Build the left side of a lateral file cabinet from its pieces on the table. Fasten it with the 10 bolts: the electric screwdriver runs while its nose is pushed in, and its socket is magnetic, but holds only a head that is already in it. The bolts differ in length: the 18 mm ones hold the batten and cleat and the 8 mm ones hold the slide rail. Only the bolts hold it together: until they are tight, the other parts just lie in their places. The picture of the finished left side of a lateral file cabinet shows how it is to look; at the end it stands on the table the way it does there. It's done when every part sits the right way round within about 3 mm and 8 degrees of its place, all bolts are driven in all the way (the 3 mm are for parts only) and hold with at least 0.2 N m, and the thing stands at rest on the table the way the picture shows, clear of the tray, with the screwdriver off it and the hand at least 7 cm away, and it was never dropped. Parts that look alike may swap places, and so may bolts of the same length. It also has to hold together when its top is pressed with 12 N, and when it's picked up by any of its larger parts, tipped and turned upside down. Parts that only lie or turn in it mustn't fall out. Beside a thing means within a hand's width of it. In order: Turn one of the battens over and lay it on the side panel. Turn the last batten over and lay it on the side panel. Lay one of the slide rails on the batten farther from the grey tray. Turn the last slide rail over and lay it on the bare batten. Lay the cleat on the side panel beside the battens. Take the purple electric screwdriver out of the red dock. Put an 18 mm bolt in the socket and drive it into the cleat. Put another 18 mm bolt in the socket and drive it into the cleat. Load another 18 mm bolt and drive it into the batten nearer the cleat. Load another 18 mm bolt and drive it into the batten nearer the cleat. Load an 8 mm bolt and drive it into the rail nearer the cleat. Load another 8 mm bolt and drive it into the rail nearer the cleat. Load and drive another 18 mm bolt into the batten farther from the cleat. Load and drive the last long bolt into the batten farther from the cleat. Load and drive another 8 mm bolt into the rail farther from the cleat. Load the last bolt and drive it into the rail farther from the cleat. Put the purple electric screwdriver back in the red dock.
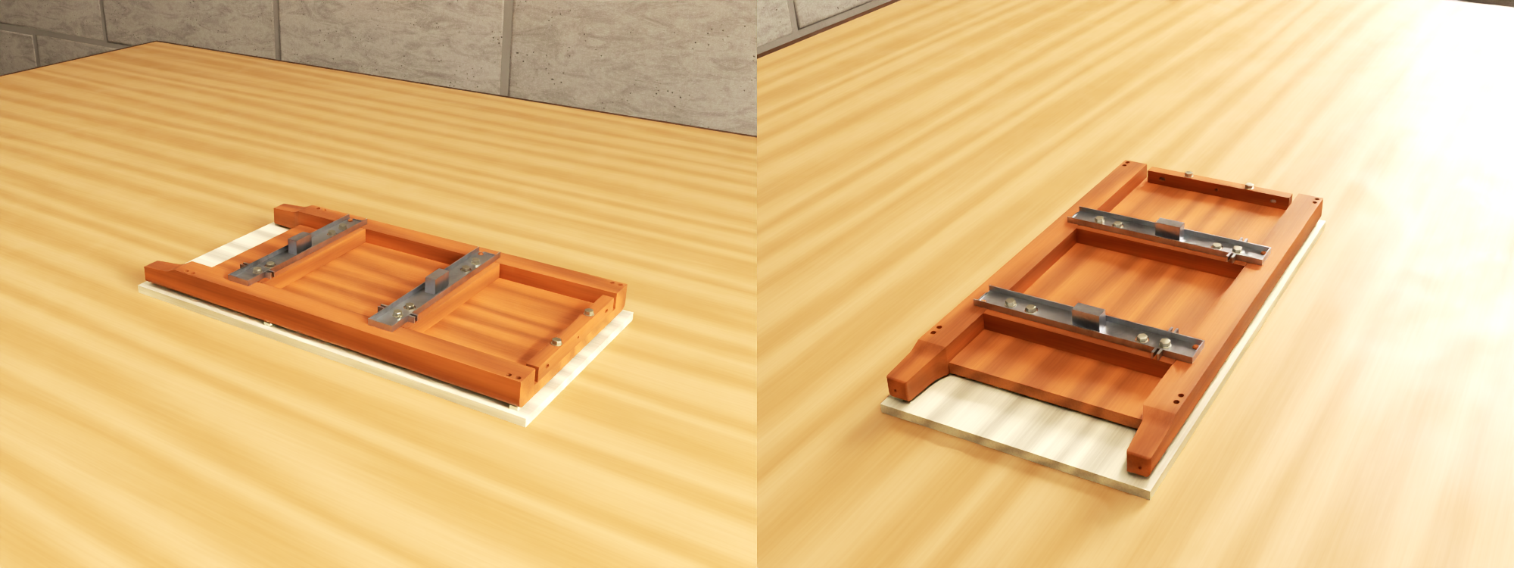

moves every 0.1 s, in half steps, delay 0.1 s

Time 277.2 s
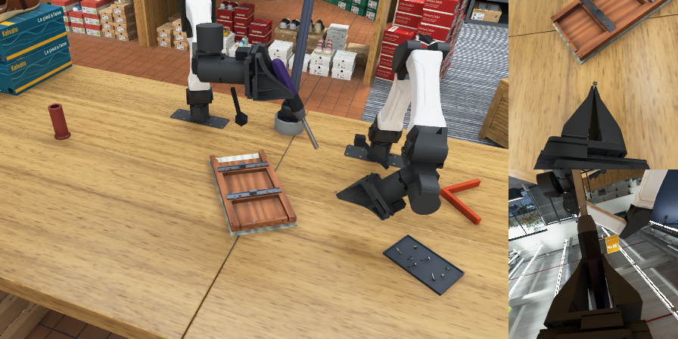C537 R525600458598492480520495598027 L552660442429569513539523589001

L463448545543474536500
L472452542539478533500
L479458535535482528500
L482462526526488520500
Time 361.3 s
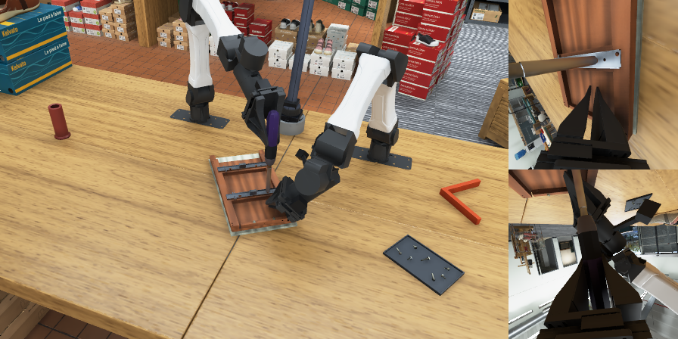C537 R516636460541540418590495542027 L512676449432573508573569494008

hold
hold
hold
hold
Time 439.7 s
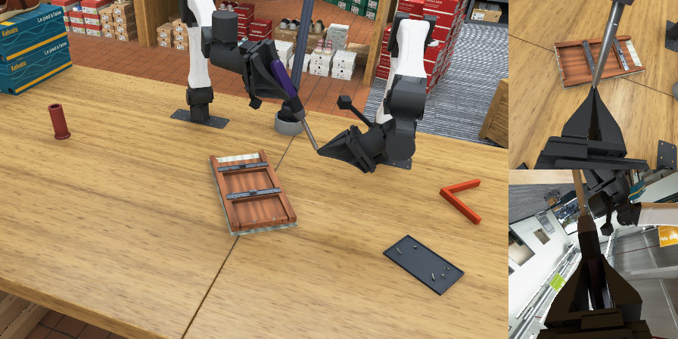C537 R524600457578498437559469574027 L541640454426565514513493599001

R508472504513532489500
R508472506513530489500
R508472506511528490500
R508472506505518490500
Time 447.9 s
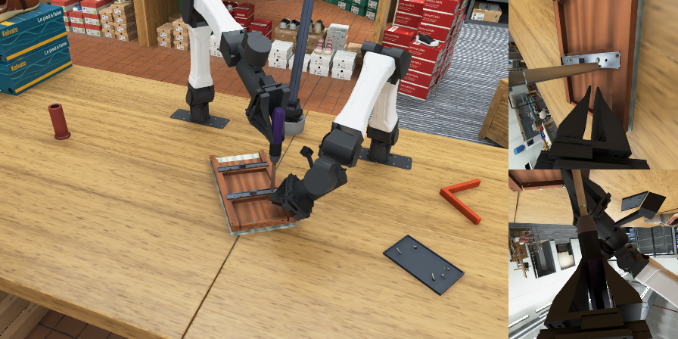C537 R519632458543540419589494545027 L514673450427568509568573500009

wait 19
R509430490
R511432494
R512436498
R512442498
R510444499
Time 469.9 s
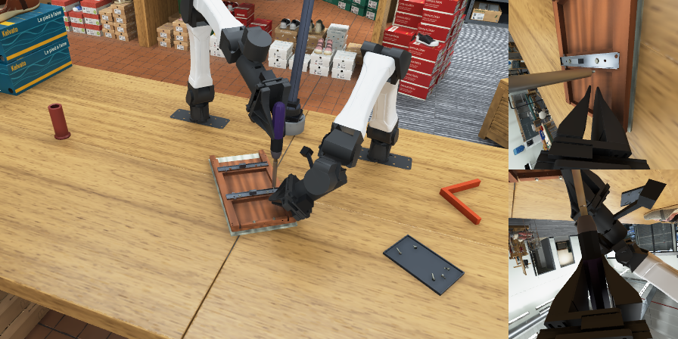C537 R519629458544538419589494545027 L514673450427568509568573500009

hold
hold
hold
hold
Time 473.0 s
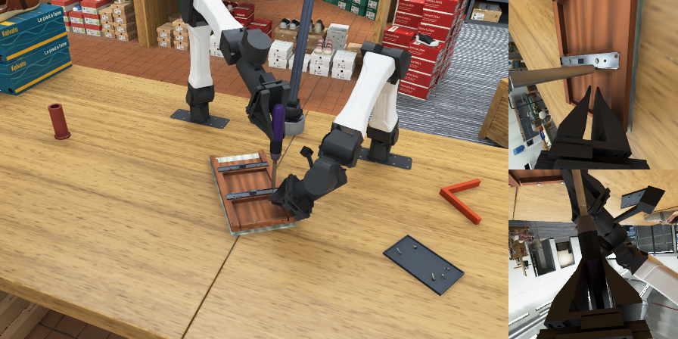C537 R519630458543539419589494545027 L514674450427568509568573500009

R509446495
R508452497
R508452499
R508450499
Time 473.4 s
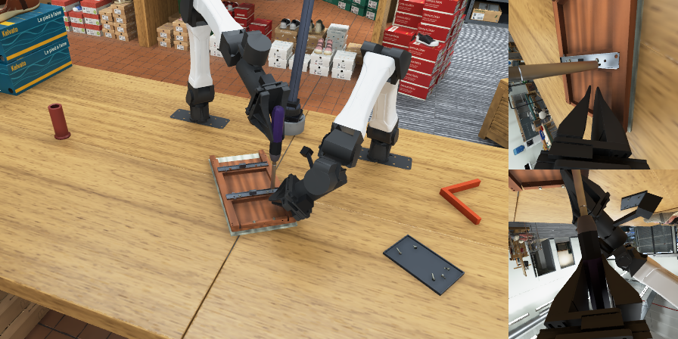C537 R519632459543539419589494545027 L514674450427568509568573500009

R509448495
R507446491
R507448491
R507450491
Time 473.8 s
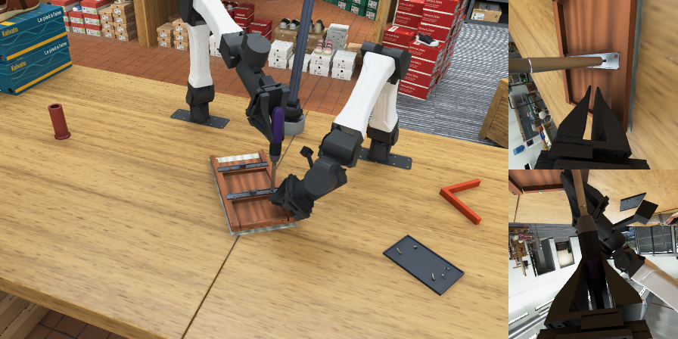C537 R519633461544538419589494545027 L514674450427568509568573500009

R509454488
R509454488
R509454488
hold
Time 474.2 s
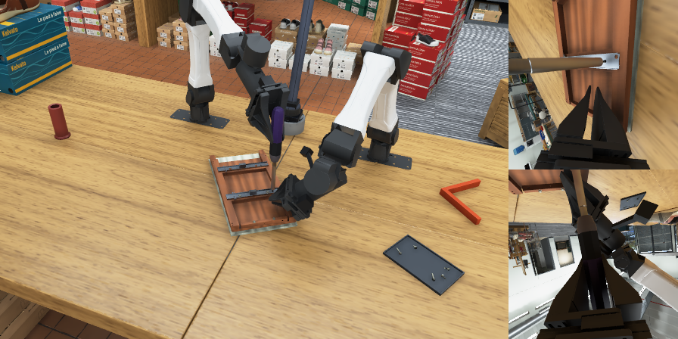C537 R519633461544538418589494545027 L514674450427568509568573500009

hold
hold
hold
hold
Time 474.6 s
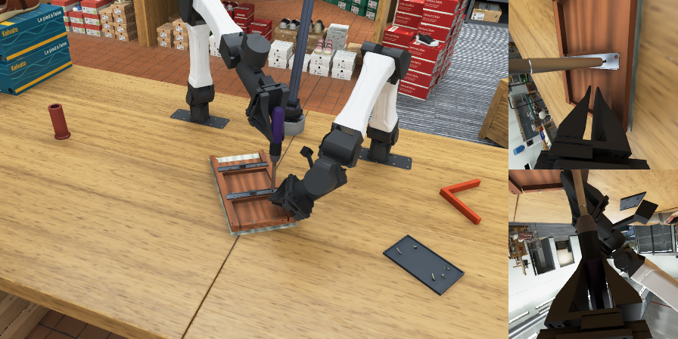C537 R519633461544538418589494545027 L514674450427568509568573500009

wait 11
R509454490
R511452494
R511452494
R509452495
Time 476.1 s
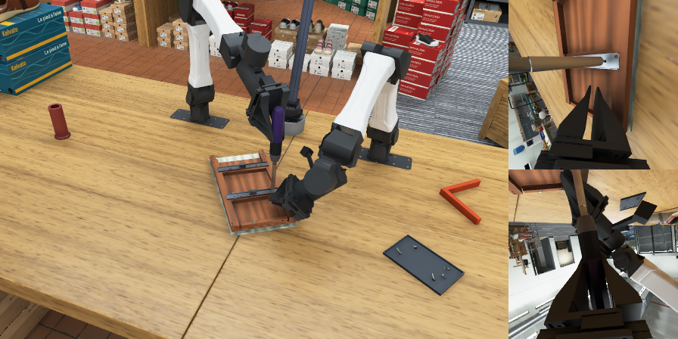C537 R519633461544538418589495545027 L514674450427568509568573500009

R510452492
R511454490
R512456485
R511458483
R513458483
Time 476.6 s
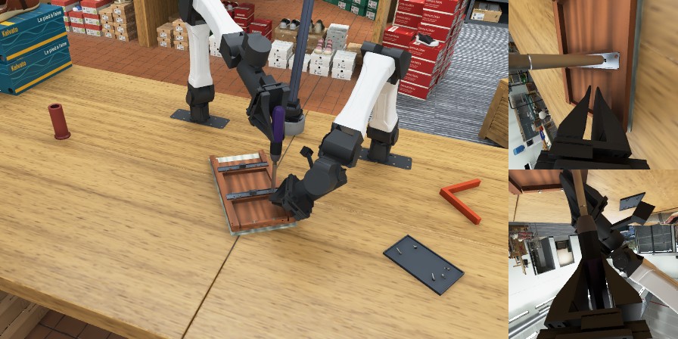C537 R519633461544538418589495545027 L514674450427568509568573500009

R512458485
R512456485
hold
hold
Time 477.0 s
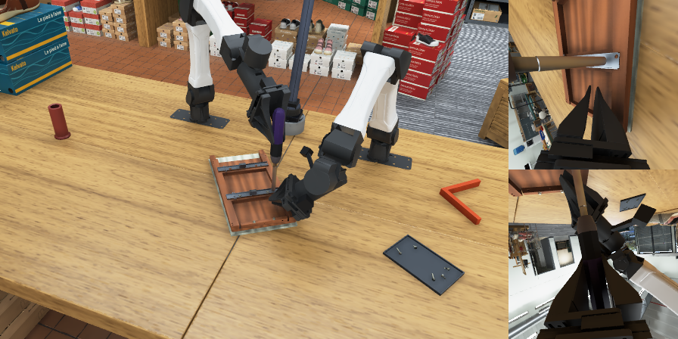C537 R519634461544538418589495545027 L514674450427568509568573500009

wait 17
R510450486 L501508502
L500512500
R506468494491500493500 L502514499
R501498502500500500500 L499514504
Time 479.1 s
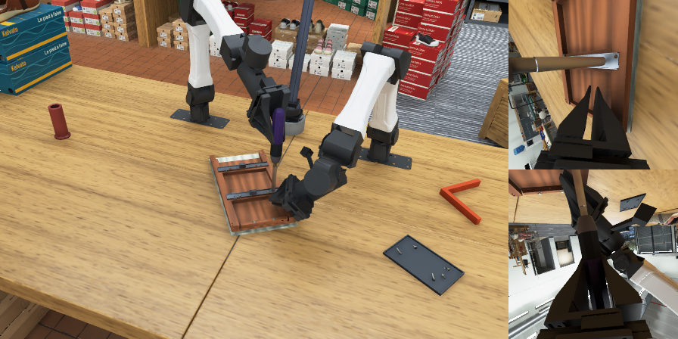C537 R519634461544538418589495545027 L514674450427568509568573500009

R496530512510500505500 L499514504501500497500
R487560522519500512500 L504516501
R481592536530500519500 L507518502501498496500
R469622549541500526500 L506524506502500493500
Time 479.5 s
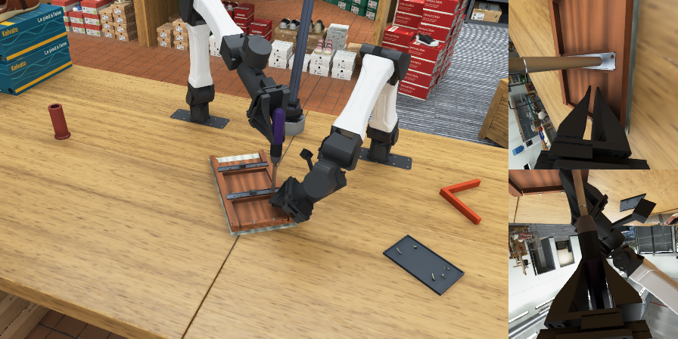C537 R520635461544539419589495545027 L515676450428568509569573500009

R461644558547500530500 L512530504502498489500
R458656566552500532500 L517536505502498487500
R457660571553500534500 L518542504503498484500
L522548507502498482500
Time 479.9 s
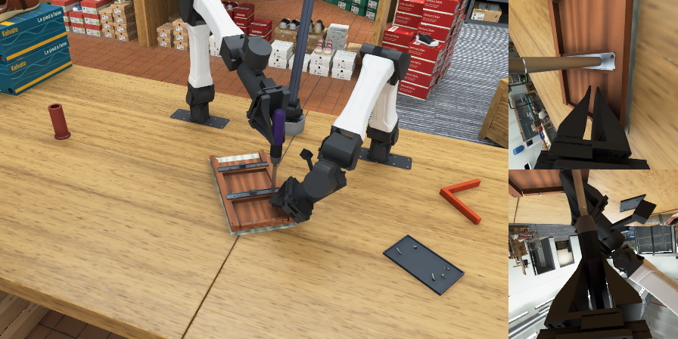C537 R519636461543539419589495545027 L515676450428569509569572500009

L522550507
hold
R456656567
hold
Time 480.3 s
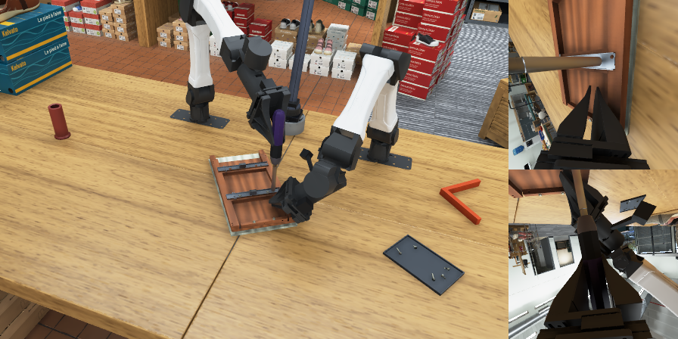C537 R519636462544539419589495545027 L515676450428569509569572500009

R457658569
R456658567
hold
hold
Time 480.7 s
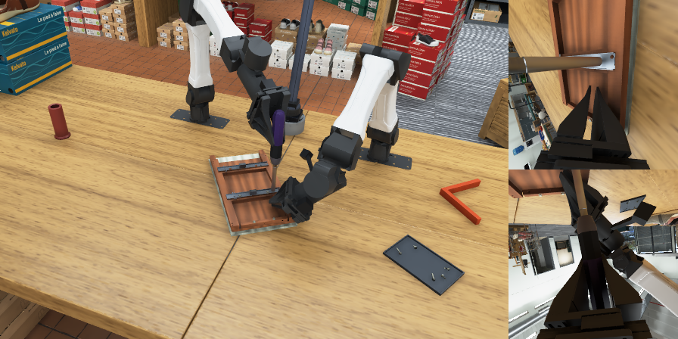C537 R519636461543539419589495545027 L515676450428569509569572500008

hold
R457658569
hold
hold
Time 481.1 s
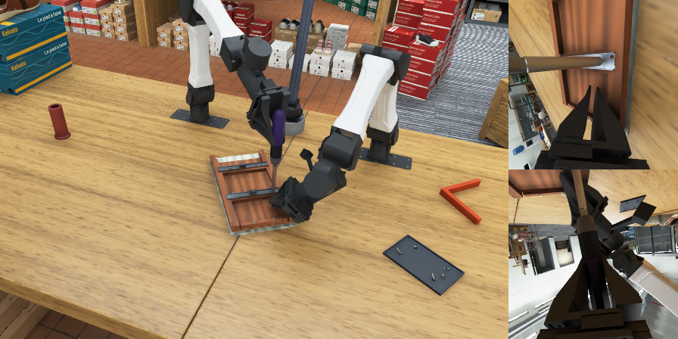C537 R520637462544539419589495545027 L514676450428569509569572500009

hold
R456658567
hold
R456658567
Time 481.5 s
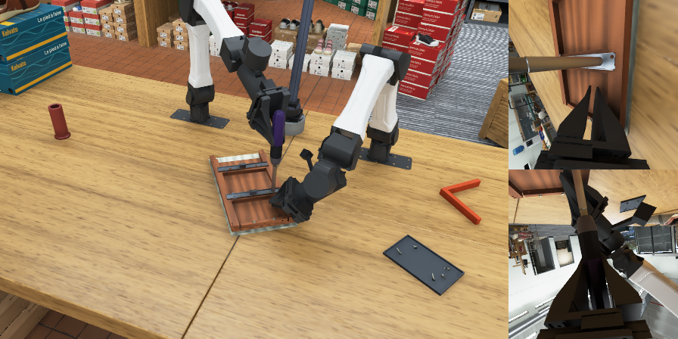C537 R519637461543539419589495545027 L514676450428569509569572500008

R456658567
hold
hold
hold
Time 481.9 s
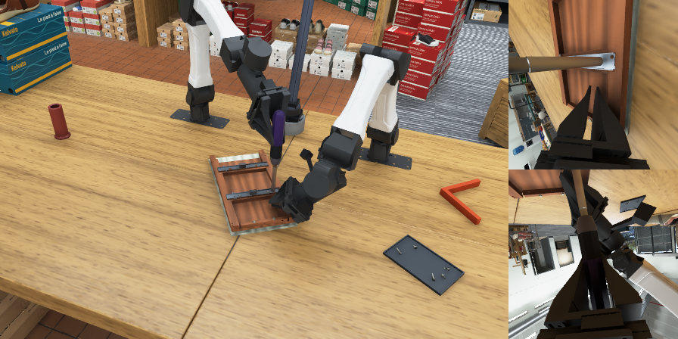C537 R519637462544539419589495545027 L514676450428569509569572500008

hold
hold
R458656566
R459652564552500532500
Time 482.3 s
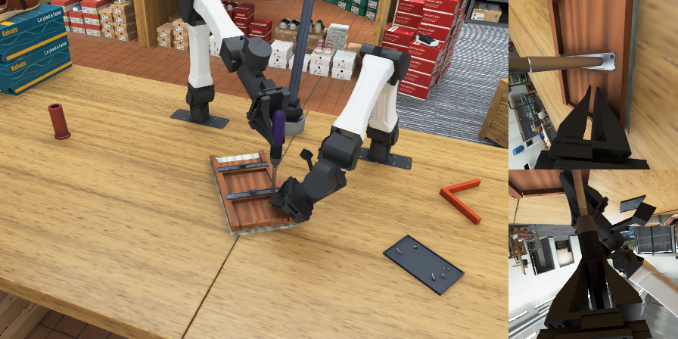C537 R519637462544539419589495545027 L514676450428569509569572500008

R458648562
hold
hold
hold
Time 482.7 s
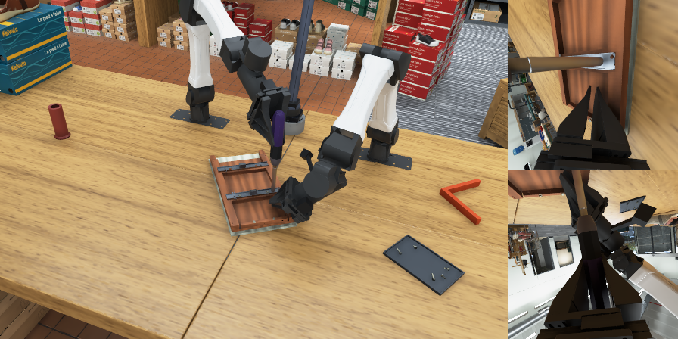C537 R519637462544539419589495546027 L514676450428569509569572500008

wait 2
R466628553544502527500
R478588533530502519500
R485554516519502512500
R491524505510502505500
R499510503505500502500
R499510503
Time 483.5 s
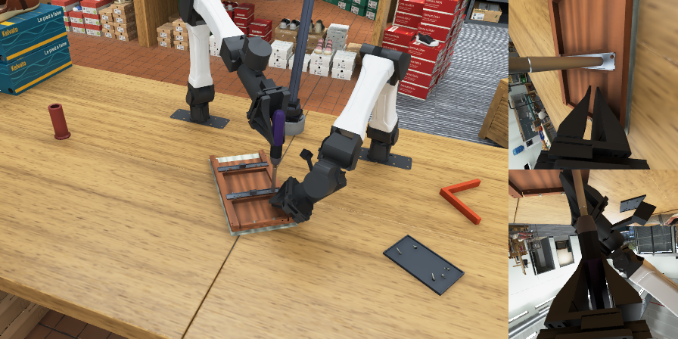C537 R519635461543538418589495545027 L514676450428569509569572500009

R493534511513500506500
R485576524524500515500
R476612540538500523500
R464646560549500531500
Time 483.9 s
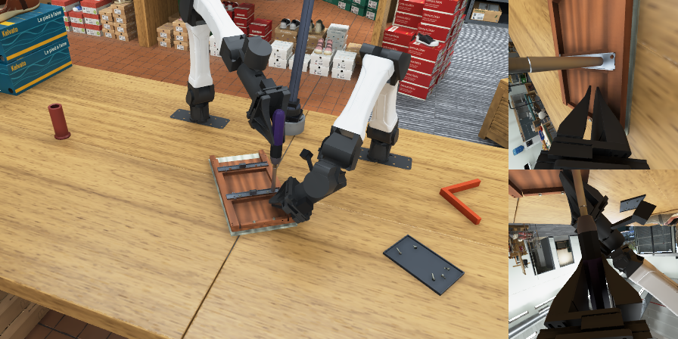C537 R519636461544539419589495545027 L514676450428569509569572500008

R457660569555500534500
R452660568555502534500
R455660569555502534500
R455660569
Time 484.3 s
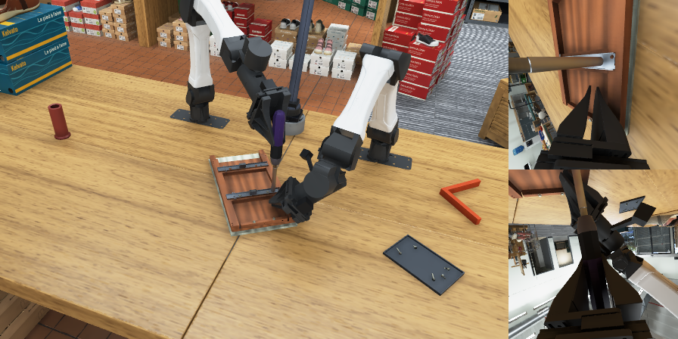C537 R519637461544540419589495546027 L515676450428569509569572500008

R457654569
R457650564552502532500
R456646562549502531500
hold
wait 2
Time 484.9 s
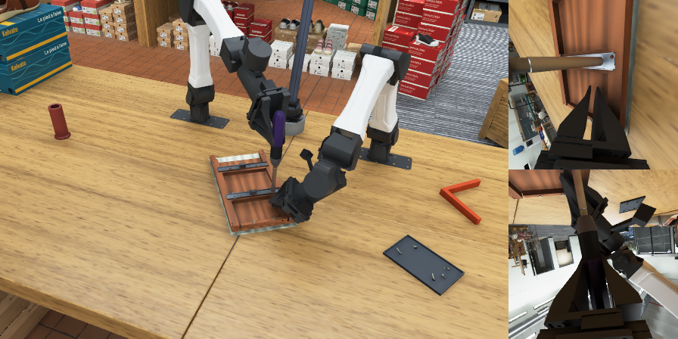C537 R519637461544539419589495546027 L514676450428569509569572500008

hold
R463628556544502529500
R473590537533502520500
R483552519519504510500
R496512506505502502500
R499472492494502494500
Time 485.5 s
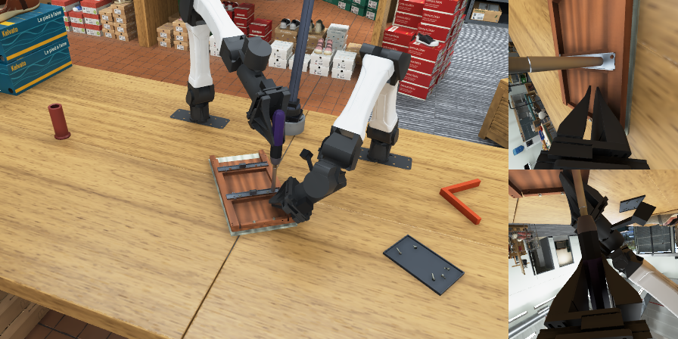C537 R520636462544538419589495546027 L514676450428569509569572500009

R511434483483500487500
R515400478472500480500
R519370476463500475500
R520346474456500471500
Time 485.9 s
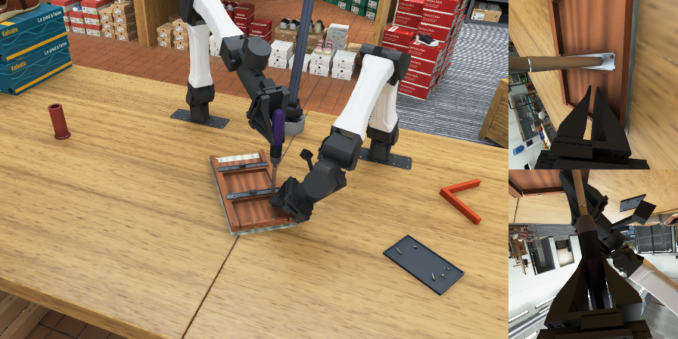C537 R519635461544537418589495545027 L514676450428569509569572500008

R519324470450500467500
R519314470
R520314474456500471500
R517324477463500475500
